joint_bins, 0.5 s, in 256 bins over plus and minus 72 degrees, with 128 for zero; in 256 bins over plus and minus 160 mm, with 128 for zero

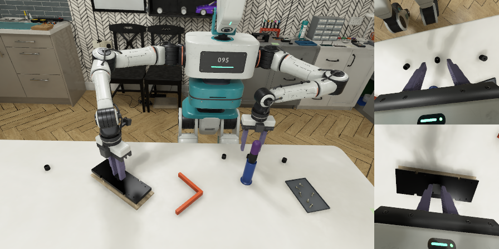R joints 102 57 -119 78 -79 73 -124, 511 -420 61, 0 0 -100, 61 79 0, 25. L joints 88 40 -98 122 84 -83 78, 359 133 62, 0 0 -100, 7 100 0, 62. Torso joints 309. Base. Camera 1098 -203 718, -81 5 -58, 3 100 4

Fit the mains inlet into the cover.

125 127 128 127 128 126 128 1 128 128 128 128 128 128 128 124 128 128 128 128
